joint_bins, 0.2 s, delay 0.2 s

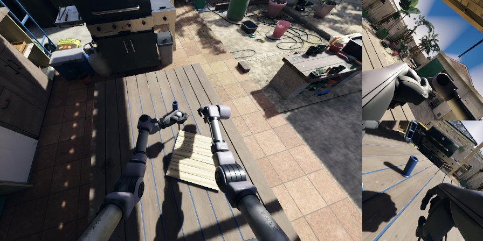R joints 40 -7 51 10 -57 -26, 682 -149 830, 0 1 -100, 89 45 0, 5, tips 15 32 108, 22 61 110, 5 44 74, -11 40 66, -27 38 59. L joints 32 -5 59 93 -74 -1, 573 -46 983, -40 -91 10, -92 39 -6, 0, tips 35 -63 103, 21 -37 69, 5 -36 68, -11 -32 63, -26 -33 57. Torso joints 564. Base. Head 0 60. Camera 227 0 1581, 50 0 -87, 0 -100 0

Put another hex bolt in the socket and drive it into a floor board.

128 128 128 128 128 128 13 128 128 128 128 128 128 128 128 128 128 128 128 128 128 128 129 128 124 129 128 125 0 128 128 128 128 128 128 128 128 128 128 128 128 128 128 128 128 128 128 128 128 128
